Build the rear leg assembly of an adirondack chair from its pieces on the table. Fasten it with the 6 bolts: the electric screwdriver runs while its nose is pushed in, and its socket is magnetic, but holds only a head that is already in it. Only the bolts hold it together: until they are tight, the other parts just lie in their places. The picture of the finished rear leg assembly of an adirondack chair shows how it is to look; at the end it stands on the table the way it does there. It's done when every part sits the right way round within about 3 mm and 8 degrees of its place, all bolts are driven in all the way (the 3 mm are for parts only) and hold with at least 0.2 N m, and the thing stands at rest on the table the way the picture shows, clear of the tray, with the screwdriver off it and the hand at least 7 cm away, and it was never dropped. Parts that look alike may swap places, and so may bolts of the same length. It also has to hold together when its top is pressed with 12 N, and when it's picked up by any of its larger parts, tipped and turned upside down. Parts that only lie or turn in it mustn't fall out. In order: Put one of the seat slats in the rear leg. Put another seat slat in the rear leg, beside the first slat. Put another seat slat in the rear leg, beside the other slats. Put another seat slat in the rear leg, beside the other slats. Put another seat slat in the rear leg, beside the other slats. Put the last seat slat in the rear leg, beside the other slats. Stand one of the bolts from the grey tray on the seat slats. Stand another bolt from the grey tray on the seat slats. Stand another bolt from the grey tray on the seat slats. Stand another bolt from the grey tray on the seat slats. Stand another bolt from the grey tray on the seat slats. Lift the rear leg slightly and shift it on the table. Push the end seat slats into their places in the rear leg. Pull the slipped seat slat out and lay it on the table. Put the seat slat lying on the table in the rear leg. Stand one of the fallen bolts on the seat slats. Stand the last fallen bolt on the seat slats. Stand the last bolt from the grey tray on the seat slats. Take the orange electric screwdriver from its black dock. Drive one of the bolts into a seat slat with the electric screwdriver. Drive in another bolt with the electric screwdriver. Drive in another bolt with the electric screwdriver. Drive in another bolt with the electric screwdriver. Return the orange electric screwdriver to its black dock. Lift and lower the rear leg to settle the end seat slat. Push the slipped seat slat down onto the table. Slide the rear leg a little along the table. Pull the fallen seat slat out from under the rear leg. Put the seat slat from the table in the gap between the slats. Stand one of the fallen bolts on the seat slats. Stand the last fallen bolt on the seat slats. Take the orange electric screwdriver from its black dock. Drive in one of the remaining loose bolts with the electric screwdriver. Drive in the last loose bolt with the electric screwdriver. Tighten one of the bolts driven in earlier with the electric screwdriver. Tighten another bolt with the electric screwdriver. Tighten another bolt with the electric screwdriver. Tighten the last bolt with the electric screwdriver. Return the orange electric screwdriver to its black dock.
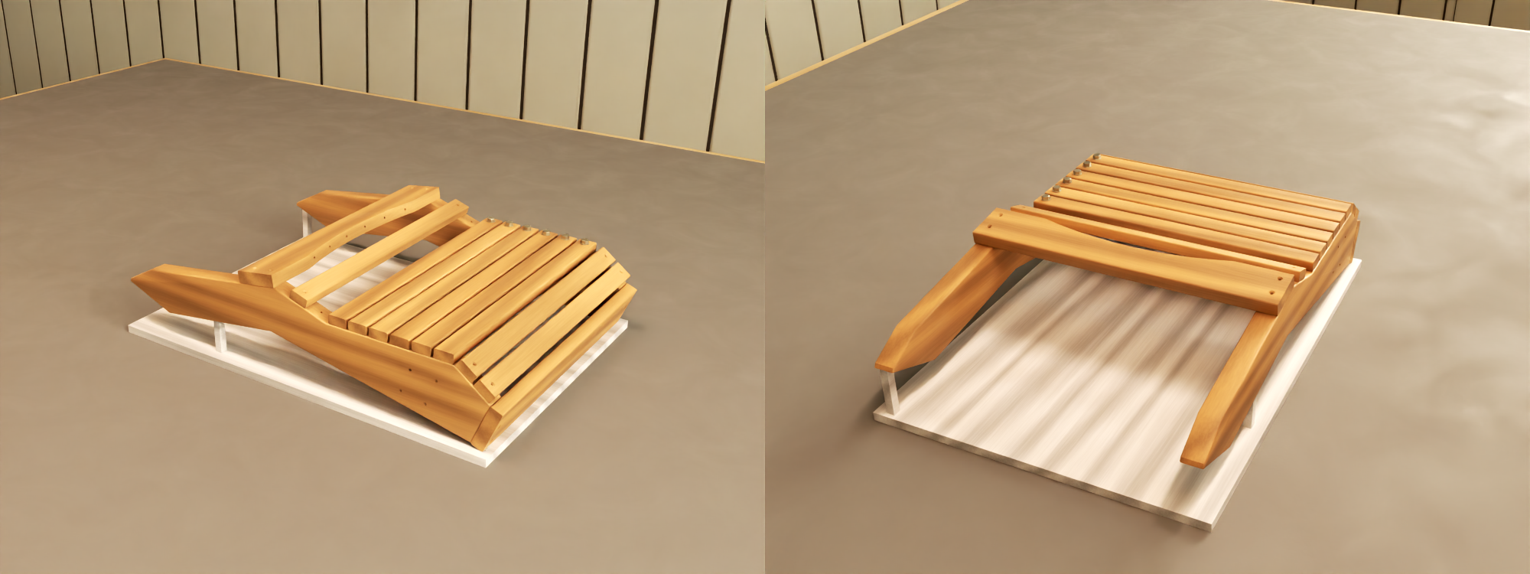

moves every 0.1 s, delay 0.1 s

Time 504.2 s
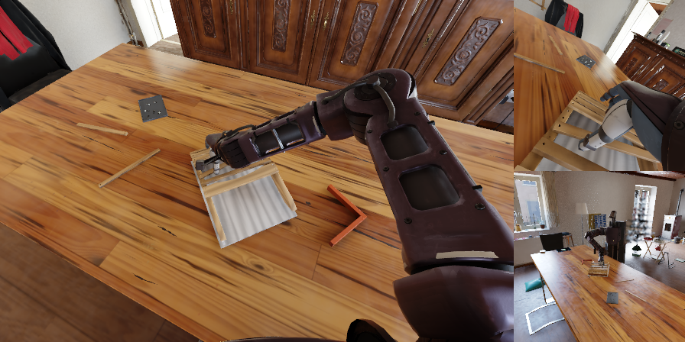C554 R470624352472595511464479591053t513495604i513584605m505537563r492534555l482533550e546552315 E496553

R497502506
R496501507e499508499
R495500508
R496500508e498508500
